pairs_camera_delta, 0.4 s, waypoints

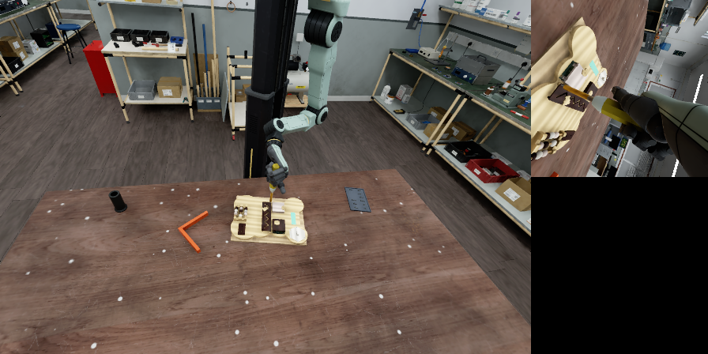R -7 36 929, -61 73 -29, 78 53 -32, 0, tips 80 115 95, 28 41 86, 7 39 69, -16 37 60. Base. Camera 1592, 9 -73 -68

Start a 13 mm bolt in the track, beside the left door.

position x=+0 y=+4 z=+3 rotation rx=+0.4 ry=+0.3 rz=-0.3 thumb thumb_x=-1 thumb_y=-1 thumb_z=+1 index index_x=+0 index_y=+1 index_z=-2 middle middle_x=+0 middle_y=+3 middle_z=-1 ring ring_x=+0 ring_y=+5 ring_z=-1 | base forward=+0 left=+0 turn_left=+0.0
